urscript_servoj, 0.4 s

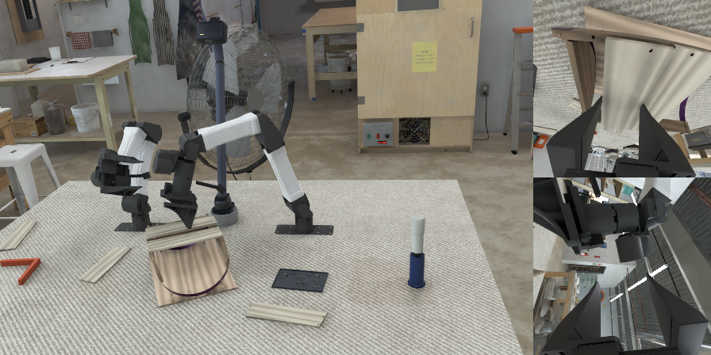R joints -11 -34 164 -82 28 102, 270 -166 295, 51 80 31, -52 0 86, 75. L joints 58 18 80 62 90 -4, 270 -33 136, 18 -29 -94, 88 47 2, 61. Camera 1657 535 852, -91 -20 -37, -18 98 -8
servoj([-0.1886, -0.5851, 2.8624, -1.4236, 0.4883, 1.7760]) # right
rq_move(1) # right
servoj([1.0153, 0.3134, 1.3994, 1.0845, 1.5701, -0.0728]) # left
rq_move(48) # left

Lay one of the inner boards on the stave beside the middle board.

servoj([1.0118, 0.3120, 1.4241, 1.0613, 1.5750, -0.0795]) # left
rq_move(60) # left
